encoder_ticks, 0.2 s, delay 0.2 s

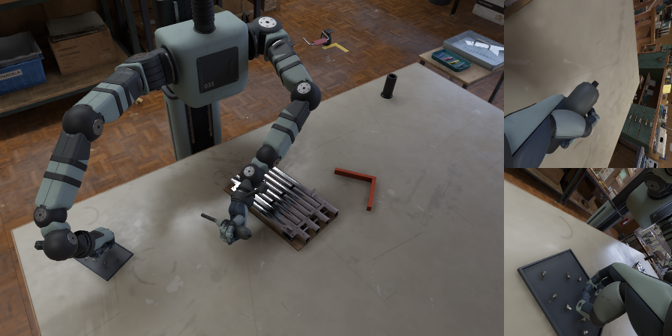R joints 109 49 -11 50 -38 -89 -136, 392 -518 13, 0 0 -100, -57 82 0, 0, tips 15 33 90, 16 44 91, 6 37 54, -9 35 48. L joints 81 -4 68 69 -1 17 69, 569 -251 85, 30 -93 20, -47 4 88, 0, tips 30 -53 87, 16 -28 62, 5 -28 62, -7 -24 57. Torso joints 630. Base. Camera 1101 -506 939, -59 38 -71, 54 84 1
3283,2606,1925,2612,1615,1039,504,0,15,33,90,16,44,91,6,37,54,-9,35,48,2970,2006,2824,2832,2041,2245,2828,0,30,-53,87,16,-28,62,5,-28,62,-7,-24,57,630,0,0,2048

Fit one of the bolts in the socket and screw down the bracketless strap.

3312,2593,1893,2651,1597,1062,522,0,15,37,89,16,41,89,6,37,54,-9,35,48,2979,2010,2829,2843,2052,2249,2834,0,29,-63,80,18,-37,46,5,-37,45,-8,-35,42,631,0,0,2048
